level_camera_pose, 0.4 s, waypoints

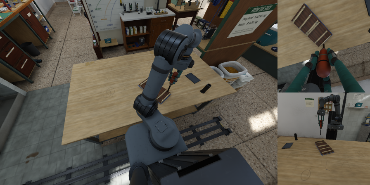R 258 526 471, 0 100 -1, 75 0 66, 35. Base. Camera 811, 0 83 56, 100 0 0
R564632368500600499575500566035 B500500500

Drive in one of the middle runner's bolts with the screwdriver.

R550645399500600500575500566000
